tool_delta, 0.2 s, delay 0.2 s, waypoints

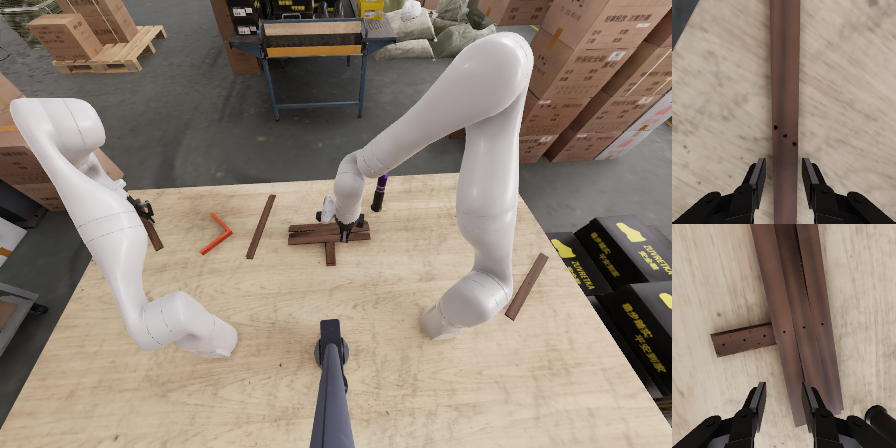R 32 725 456, -1 99 13, 12 -13 98, 38. L -741 777 531, 0 100 0, 77 0 64, 38. Camera 814, 0 83 56, 100 0 0

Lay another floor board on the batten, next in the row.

R446494499502499522500 L500500500500500500500
